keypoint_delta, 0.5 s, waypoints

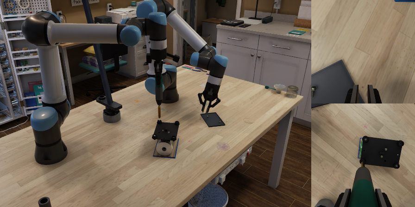R 4 516 1291, 0 100 0, -5 0 -100, 35. L 262 765 1461, -26 96 -14, -93 -21 29, 13. Camera 855, -1 45 89, 100 2 0

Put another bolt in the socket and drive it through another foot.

R500498500500500491501500510 L494523541554517522558505540
